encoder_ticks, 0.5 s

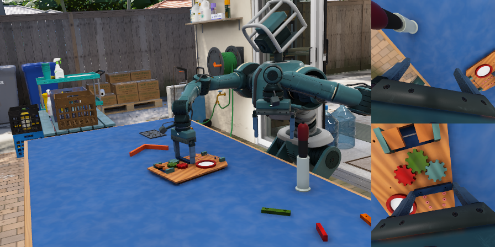R joints 94 -10 -108 45 -73 80 39, 545 69 31, 0 0 -100, 23 -97 0, 93. L joints 73 85 -51 122 -80 109 83, 330 376 162, 0 0 -100, 70 -71 0, 110. Torso joints 255. Base. Camera 1078 1418 520, -37 -90 -23, -92 39 -7
3122,1930,816,2556,1216,2958,2497,93,2874,3011,1465,3432,1143,3287,2993,110,255,0,0,2048

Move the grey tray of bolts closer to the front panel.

3200,2006,857,2650,1233,3013,2405,96,2875,3010,1465,3432,1142,3288,2994,110,255,0,0,2048
